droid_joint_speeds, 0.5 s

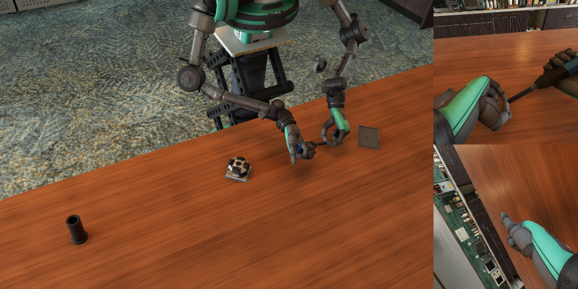R joints 21 29 -51 96 127 45 62, 578 -104 892, 86 30 41, 49 -35 -80, 0, tips 65 95 80, 22 45 77, 5 43 76, -12 40 73, -29 52 77. L joints 32 36 -59 103 12 -47 88, 498 27 787, 10 -53 -84, -98 -20 0, 0, tips 17 -40 106, 19 -52 108, 7 -45 63, -11 -43 56, -22 -41 51. Torso joints 280. Base. Camera 1253 -804 1810, -63 32 -70, 44 90 2

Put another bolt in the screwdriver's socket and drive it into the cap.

[0.02, 0.08, 0.00, 0.04, 0.05, 0.00, 0.01, 1.00, 0.000, 0.000, 0.000, 0.000, 0.000, 0.000, 0.000, 0.000, 0.000, 0.000, 0.000, 0.000, 0.000, 0.000, 0.000, 0.00, 0.00, 0.00, 0.00, 0.00, 0.00, 0.00, 1.00, 0.000, 0.000, 0.000, 0.000, 0.000, 0.000, 0.000, 0.000, 0.000, 0.000, 0.000, 0.000, 0.000, 0.000, 0.000, -0.001, 0.000, 0.000, 0.000]
